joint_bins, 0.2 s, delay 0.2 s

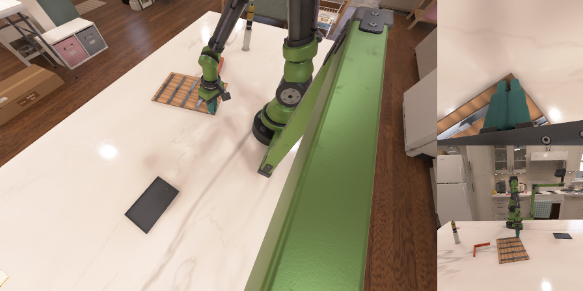R joints -2 15 6 139 -11 31 16, 263 40 25, 0 0 -100, 23 97 0, 5. Camera 12 442 530, 24 -44 -87, -88 -48 0

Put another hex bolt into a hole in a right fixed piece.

115 128 115 128 138 127 180 9
